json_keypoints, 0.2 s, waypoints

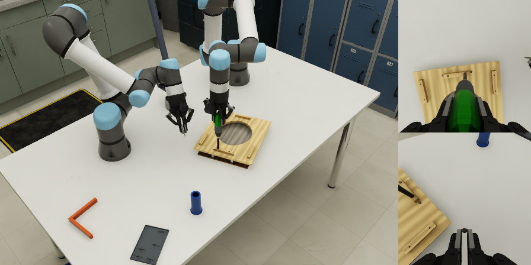R 300 -200 148, 45 -19 -87, -38 -92 0, 6. L 436 -118 226, 0 -2 -100, -97 -26 0, 30. Camera 1286 -1002 1202, -56 51 -65, 69 72 -3
{"right": {"points": [245.7, -176.8, 252.3, 305.1, -187.4, 147.7, 295.0, -211.8, 147.8]}, "left": {"points": [435.2, -116.2, 346.5, 411.4, -124.8, 226.5, 459.7, -112.0, 226.5]}}

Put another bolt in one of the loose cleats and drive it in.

{"right": {"points": [245.7, -176.8, 252.3, 304.9, -187.8, 147.7, 295.2, -211.4, 147.8]}, "left": {"points": [435.4, -116.3, 342.6, 417.2, -123.2, 222.7, 454.3, -113.4, 222.6]}}
